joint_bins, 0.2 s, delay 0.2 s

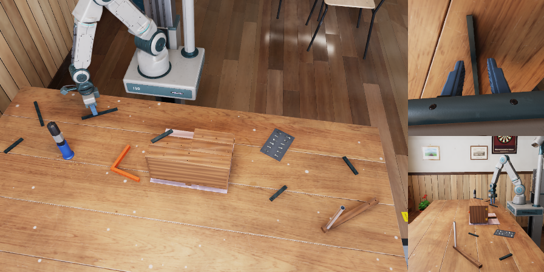R joints 27 25 -14 135 17 22 5, 332 -221 800, 0 0 -100, -86 -50 0, 32. Torso joints 455. Base. Camera 1256 423 1937, -60 -9 -80, -15 99 0

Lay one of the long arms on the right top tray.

132 133 131 128 130 123 125 74 128 128 128 128
